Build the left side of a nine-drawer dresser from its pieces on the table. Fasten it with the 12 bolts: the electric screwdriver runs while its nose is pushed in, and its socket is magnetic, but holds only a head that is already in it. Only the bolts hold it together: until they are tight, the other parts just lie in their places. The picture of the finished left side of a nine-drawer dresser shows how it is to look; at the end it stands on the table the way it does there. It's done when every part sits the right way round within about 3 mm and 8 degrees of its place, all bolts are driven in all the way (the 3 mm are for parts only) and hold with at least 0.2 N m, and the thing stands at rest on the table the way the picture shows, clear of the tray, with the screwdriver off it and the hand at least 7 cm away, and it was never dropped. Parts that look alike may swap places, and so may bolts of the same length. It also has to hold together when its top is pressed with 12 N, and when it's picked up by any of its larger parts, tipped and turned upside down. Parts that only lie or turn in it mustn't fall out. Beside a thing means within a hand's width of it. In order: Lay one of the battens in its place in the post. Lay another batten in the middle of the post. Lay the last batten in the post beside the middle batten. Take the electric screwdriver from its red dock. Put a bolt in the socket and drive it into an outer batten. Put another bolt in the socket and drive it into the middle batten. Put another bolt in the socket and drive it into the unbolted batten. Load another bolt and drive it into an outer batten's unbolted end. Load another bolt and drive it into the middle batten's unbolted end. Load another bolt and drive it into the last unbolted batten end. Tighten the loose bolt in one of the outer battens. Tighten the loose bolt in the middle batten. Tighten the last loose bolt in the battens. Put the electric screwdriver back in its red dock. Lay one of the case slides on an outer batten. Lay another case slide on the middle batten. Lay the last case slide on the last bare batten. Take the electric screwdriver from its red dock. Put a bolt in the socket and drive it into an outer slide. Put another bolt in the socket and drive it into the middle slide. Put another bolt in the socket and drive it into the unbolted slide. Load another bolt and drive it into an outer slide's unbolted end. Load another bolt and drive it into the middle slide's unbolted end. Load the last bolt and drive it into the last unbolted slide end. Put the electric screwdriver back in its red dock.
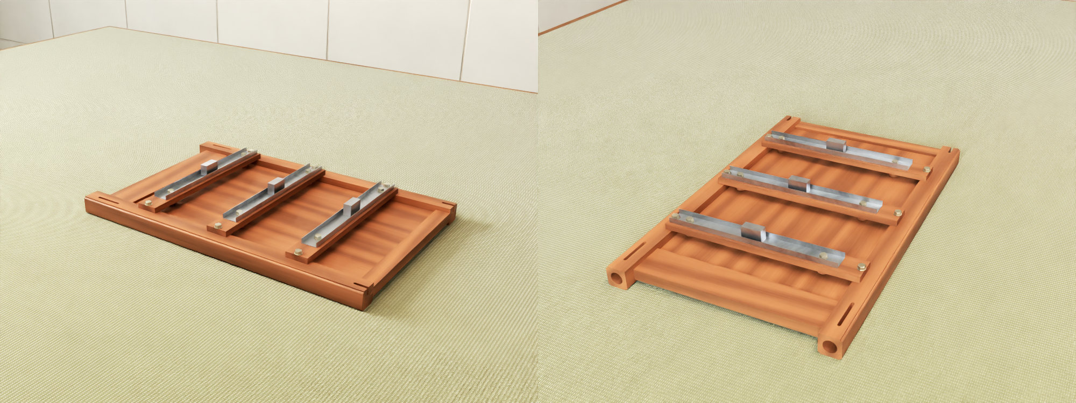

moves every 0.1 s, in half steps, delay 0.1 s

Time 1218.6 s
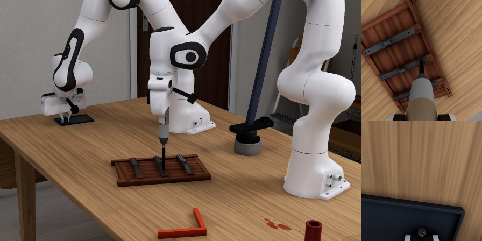C518 R383695836500600499422500438002e449555813 L491645692502600500481500402032e592532682

hold
hold
L500498500
hold
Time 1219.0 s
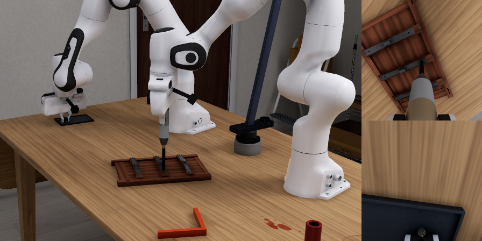C518 R383695836500600499422500438002e449555813 L492645692501600500481500402032e591532682

hold
hold
hold
hold
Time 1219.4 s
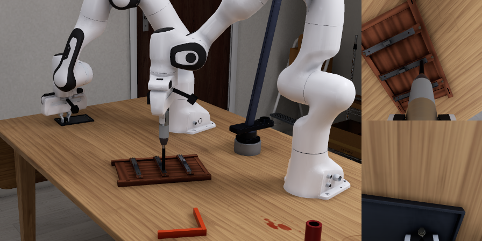C518 R383695836500600499422500438002e449555813 L492645692501600500481500402032e591532682

hold
hold
hold
L500500500
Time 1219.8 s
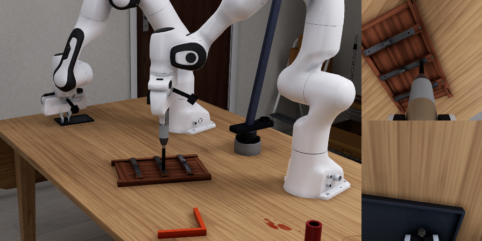C518 R383695836500600499422500438002e449555813 L492645692501600500481500402032e591532682

hold
hold
hold
hold
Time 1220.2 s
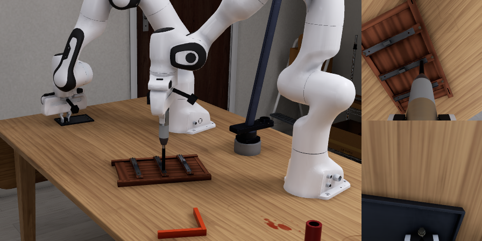C518 R383695836500600499422500438002e449555813 L492645692501600500481500402032e591532682

hold
hold
hold
hold
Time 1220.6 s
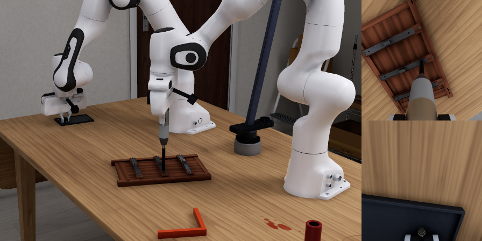C518 R383695836500600499422500438002e449555813 L492645692501600500481500402032e591532682

hold
hold
hold
hold
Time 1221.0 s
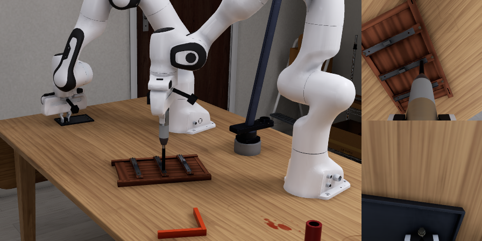C518 R383695836500600499422500438002e449555813 L492645692501600500481500402032e591532682

L500498500
L500494500
hold
L499494502
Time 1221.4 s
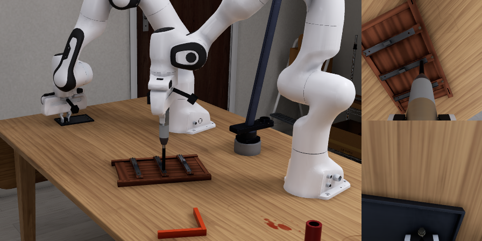C518 R383695836500600499422500438002e449555813 L492645692501600500481500402032e592532682

hold
L502498501
L502500501
hold
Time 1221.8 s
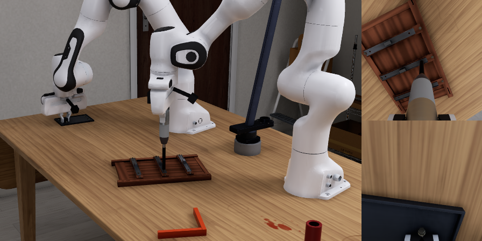C518 R383695836500600499422500438002e449555813 L492645692501600500481500402032e592532682

L500500500
L500500500
L500502500
L500502500
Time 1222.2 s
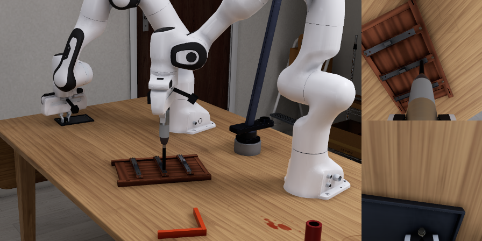C518 R383695836500600499422500438002e449555813 L492645692501600500481500402032e592532682

hold
hold
hold
hold
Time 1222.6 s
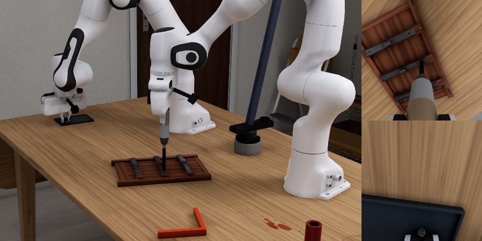C518 R383695836500600499422500438002e449555813 L492645692501600500481500402032e592532682

hold
hold
hold
hold
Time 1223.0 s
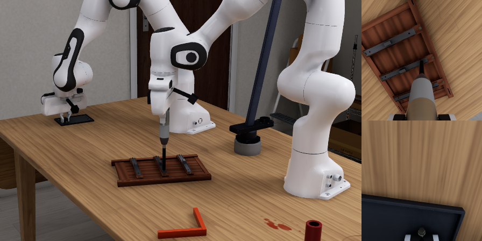C518 R383695836500600499422500438002e449555813 L492645692501600500481500402032e592532682

hold
hold
hold
hold
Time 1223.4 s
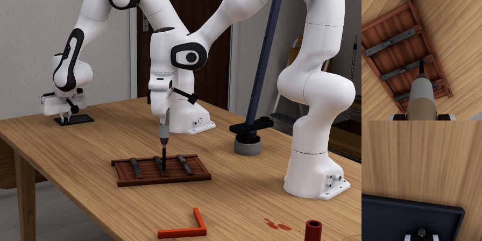C518 R383695836500600499422500438002e449555813 L492645692501600500481500402032e592532682

L500496500
hold
hold
L498496499
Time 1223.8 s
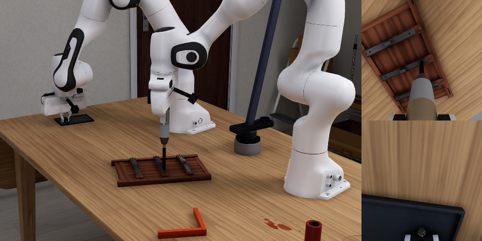C518 R383695836500600499422500438002e449555813 L492645692501600500481500402032e592532682

L496498499
hold
hold
hold
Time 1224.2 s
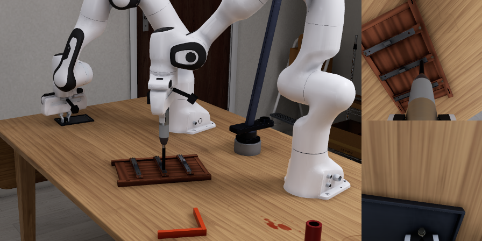C518 R383695836500600499422500438002e449555813 L492645692501600500481500402032e592532682

hold
L500500500
hold
L500502500
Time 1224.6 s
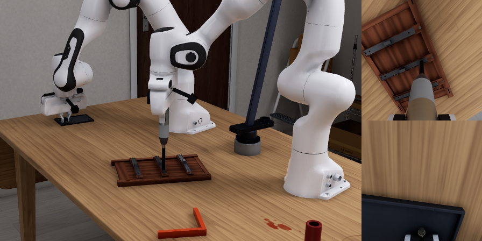C518 R383695836500600499422500438002e449555813 L492645692501600500481500402032e592532682

L498500499
hold
hold
hold
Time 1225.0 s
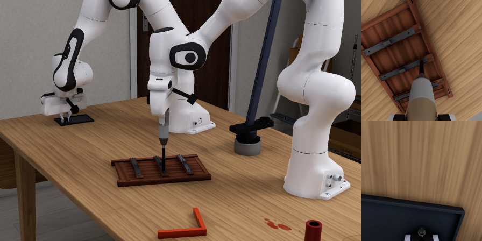C518 R383695836500600499422500438002e449555813 L491645692502600500481500402032e591532681

hold
hold
hold
hold
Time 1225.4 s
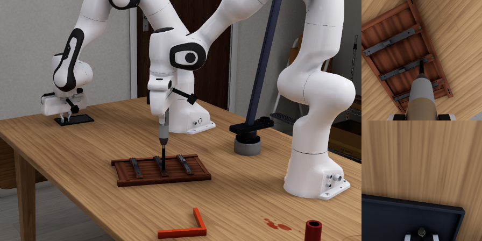C518 R383695836500600499422500438002e449555813 L491645692502600500481500402032e591532681

hold
hold
hold
hold
